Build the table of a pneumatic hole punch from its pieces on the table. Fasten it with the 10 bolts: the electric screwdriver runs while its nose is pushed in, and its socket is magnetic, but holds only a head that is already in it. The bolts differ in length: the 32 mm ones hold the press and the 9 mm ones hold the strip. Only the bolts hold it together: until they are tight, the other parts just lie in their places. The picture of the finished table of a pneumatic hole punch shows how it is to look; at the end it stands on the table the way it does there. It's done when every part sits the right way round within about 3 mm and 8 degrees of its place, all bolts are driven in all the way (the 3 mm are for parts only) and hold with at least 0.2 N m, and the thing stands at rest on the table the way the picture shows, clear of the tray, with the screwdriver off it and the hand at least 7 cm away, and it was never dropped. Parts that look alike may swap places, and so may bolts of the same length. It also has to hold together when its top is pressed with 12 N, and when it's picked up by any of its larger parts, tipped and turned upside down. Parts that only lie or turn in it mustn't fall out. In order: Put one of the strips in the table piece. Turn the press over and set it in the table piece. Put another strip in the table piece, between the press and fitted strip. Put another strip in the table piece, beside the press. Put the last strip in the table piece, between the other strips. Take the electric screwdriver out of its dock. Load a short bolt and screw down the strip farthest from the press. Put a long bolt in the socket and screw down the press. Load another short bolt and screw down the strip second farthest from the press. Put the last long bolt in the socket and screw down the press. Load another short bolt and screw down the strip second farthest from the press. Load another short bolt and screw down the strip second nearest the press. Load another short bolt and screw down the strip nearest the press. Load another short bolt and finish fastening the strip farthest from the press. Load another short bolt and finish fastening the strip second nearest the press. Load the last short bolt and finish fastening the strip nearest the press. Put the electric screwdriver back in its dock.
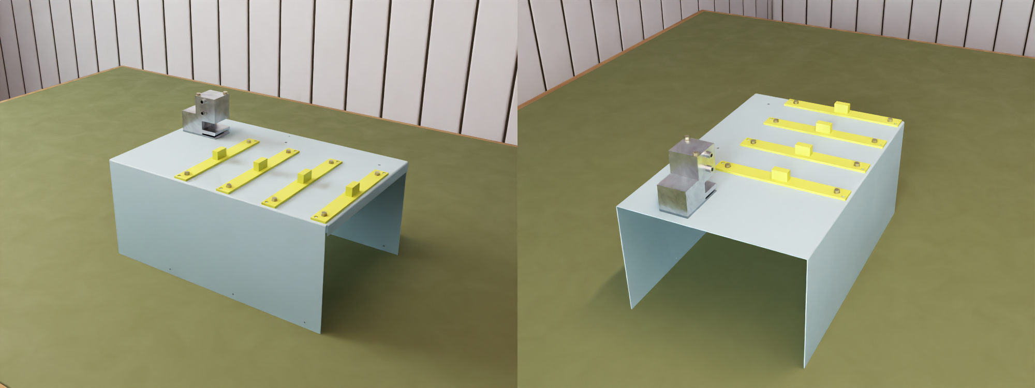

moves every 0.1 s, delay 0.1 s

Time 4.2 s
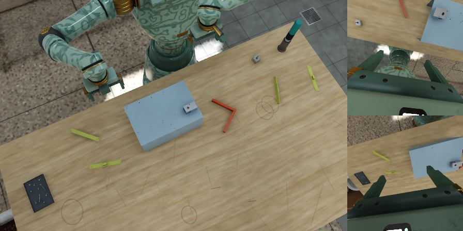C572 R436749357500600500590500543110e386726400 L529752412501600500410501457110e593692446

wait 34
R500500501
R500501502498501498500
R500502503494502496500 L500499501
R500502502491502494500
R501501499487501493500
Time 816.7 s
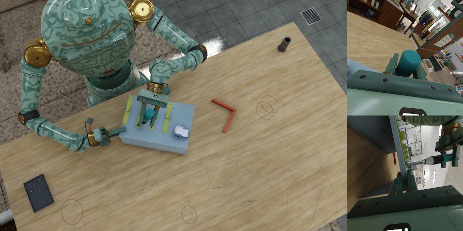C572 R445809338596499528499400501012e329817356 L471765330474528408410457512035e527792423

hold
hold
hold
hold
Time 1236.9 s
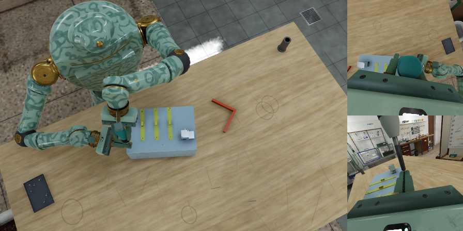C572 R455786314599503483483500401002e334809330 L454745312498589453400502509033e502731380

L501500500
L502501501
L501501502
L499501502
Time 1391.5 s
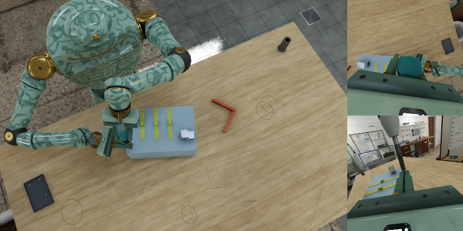C572 R456786313599501483483500401002e331794328 L455744311497589454400501508033e503729381

R500500501500500501500 L500489502
L500491502
L500494501
hold
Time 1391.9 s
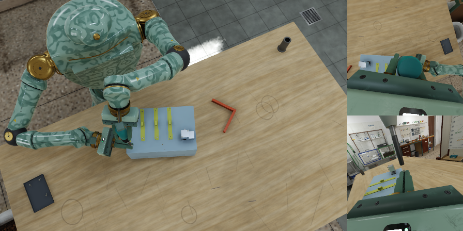C572 R456786313599502483483500401002e331793328 L455741311497589454400501508033e502727382

L500498501
hold
hold
hold
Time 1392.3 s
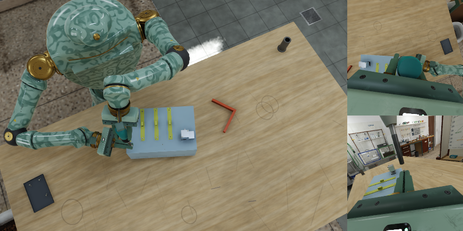C572 R456786313599502483483500401002e331793328 L455741311497589454400501508033e501727382

hold
hold
hold
hold
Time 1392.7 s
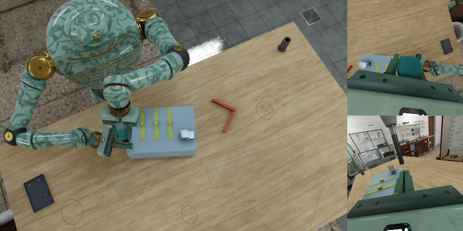C572 R456786313599502483483500401002e331793328 L455741311497589454400501508033e502727382

hold
hold
hold
hold
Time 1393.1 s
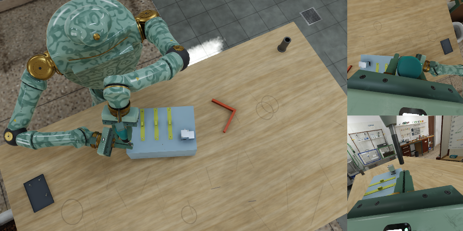C572 R456786313599502483483500401002e331793328 L455741311497589454400501508033e502727382

hold
hold
hold
hold
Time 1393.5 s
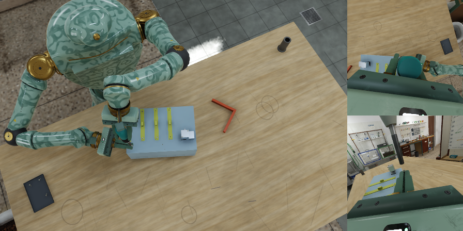C572 R456786313599502483483500401002e331793328 L455741311497589454400501508033e502727382

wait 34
L501500501
L501502501
L502505500
L502506500
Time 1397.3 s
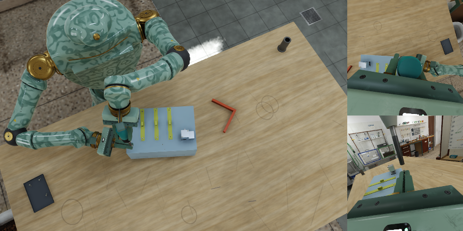C572 R456786313599502483483500401002e331793328 L455742311497589454400501508033e502728381

L500505501
R499498501 L499503502
R499498501 L500501501
L500500501
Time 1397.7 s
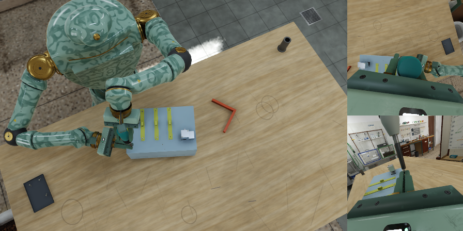C572 R456786313599502483483500401002e331793328 L455745311497589454400501508033e503729381

L498501501
hold
L499500500
L501500500
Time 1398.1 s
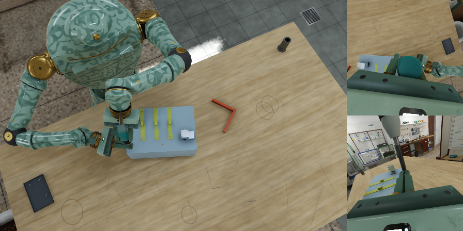C572 R456786313599502483483500401002e331793328 L455745311497589454400501508033e503730381

L502500501
R500498501 L502500502
L501500503
L500500504
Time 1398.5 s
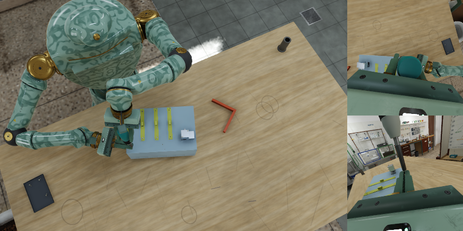C572 R456786313599502483483500401002e331793327 L456746311497589454400501508033e504730381

L498500503
L497500501
L496500500
L498500499
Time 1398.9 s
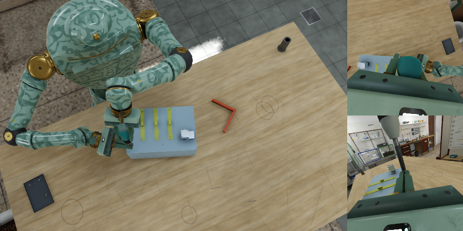C572 R456786313599502483483500401002e331793328 L455746311498588454400502508033e504730381

L500500499
L502500499
L502500501
L502500502
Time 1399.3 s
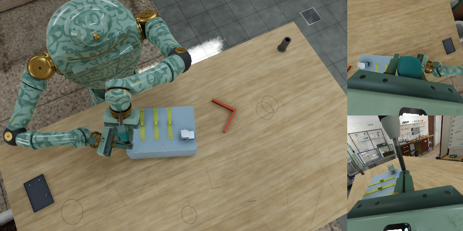C572 R456786313599503483483500401002e331793328 L455746311497589455400501508033e503730381

L500501502
L498501501
L498501501
L498501501
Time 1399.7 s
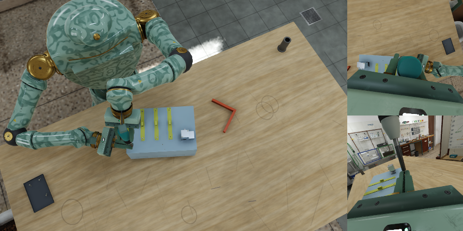C572 R456786313599503483483500401002e331793327 L456746311497589454400501508033e504730381

L499502501
L499503501
hold
hold
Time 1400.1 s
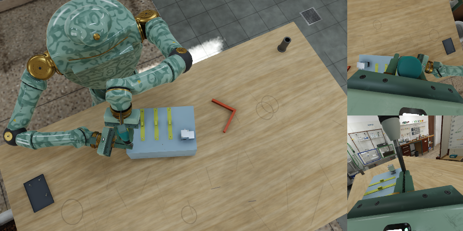C572 R456786313599503483483500401003e331793328 L455747311497589454400501508033e504730381

hold
hold
hold
L499500501
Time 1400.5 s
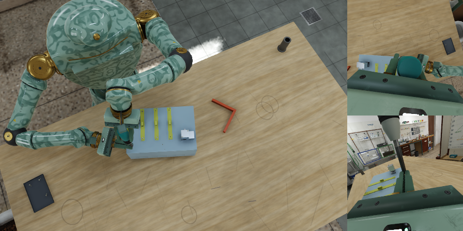C572 R456786313599503483483500401002e331793327 L456747311497589454400501508033e504730381

R500498501 L500497501
L500495501
hold
hold
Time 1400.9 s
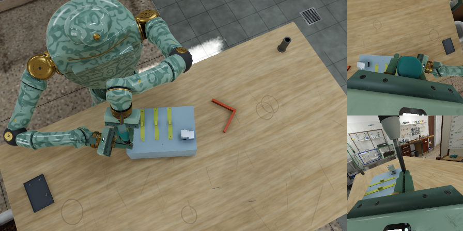C572 R456786313599502483483500401003e331793328 L456746311497589454400501508033e504730381

hold
hold
hold
hold
hold
R500499501
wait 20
R500500501500500500514
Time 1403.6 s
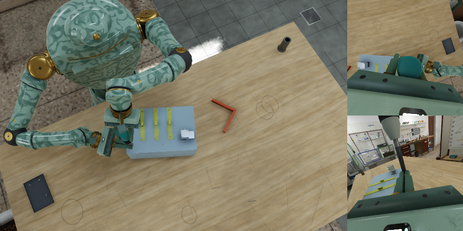C572 R456786313599502483483500401002e331793328 L456746311497589454400501508033e504730381

R500500501500500500507
hold
hold
R498499501
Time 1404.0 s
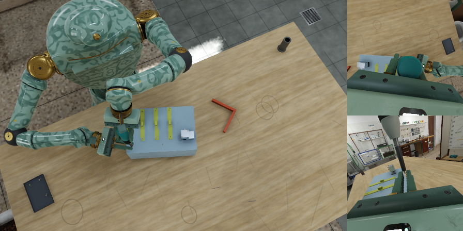C572 R456786313599502483483500401009e331793328 L456746311497589454400501508033e504730381

R495500501
R491501501501500500500e492503505
R486503501504501501500
R480505499509501502500e482497509
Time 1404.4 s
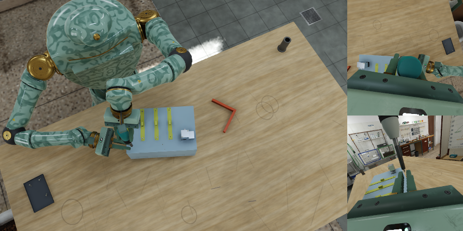C572 R453787313598503483483503402009e327794329 L456746311497589454400501508033e504730381

R475507497515502504500
R473509496520502505500e476486510
R472511494524503505500 L501497502
R472512493526504506500 L507498504
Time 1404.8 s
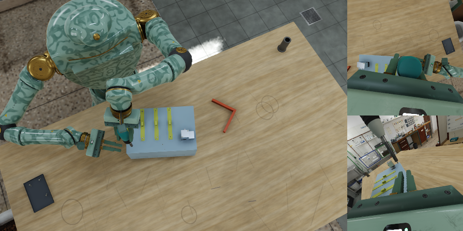C572 R441791311597514482478529407009e317788334 L456746311497589454400501508033e504730381

R473512492526505506500 L518502509
R474511492525505506500e482473507 L530508514
R475511492525506506500 L539511518
R474510492525508507500 L543513519e537518519
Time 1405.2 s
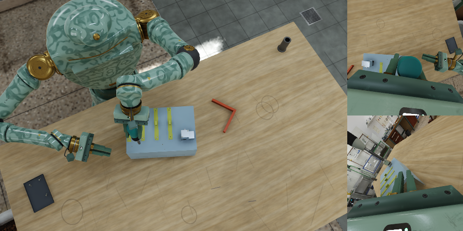C572 R431795308594528482469556423009e310779336 L465748315497589454400501508033e511732385

R474510492525509507500e488487509 L544516520
R474510491525509506500 L543519518
R473510492524510506500 L540519519
R472512493524511507505 L536521517
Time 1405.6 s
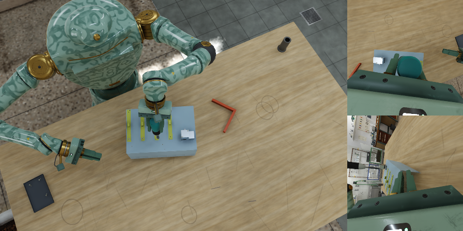C572 R419800304589543484454577455009e305773341 L484756323497588454400501509033e527740394

R473510492523512507500 L528518512
R472510492522513507497 L518513508e511516511
R470511492522514507500 L508509504
R470511492521515507500 L501505501
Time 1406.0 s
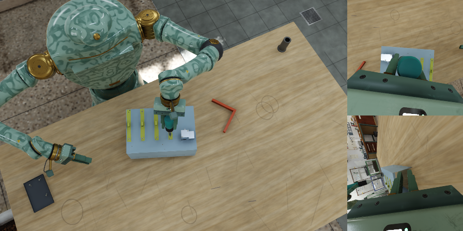C572 R406805301580559485440580497014e300768345 L495764327497589454400501509033e536750403

R471512492521516507500 L499502500
R471510492520516507500
R472510492519517508500
R473510492519518508500
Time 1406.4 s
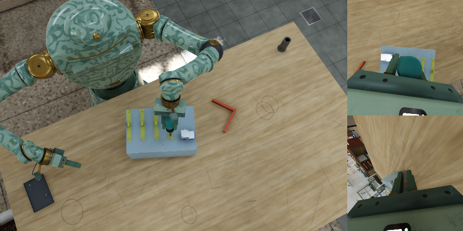C572 R393810297569571487437568536011e298766348 L494765327497589454400501508033e536750403

R473510492518518508500
R473509491517519508500
R472508491516520508500
R471509491516521508500
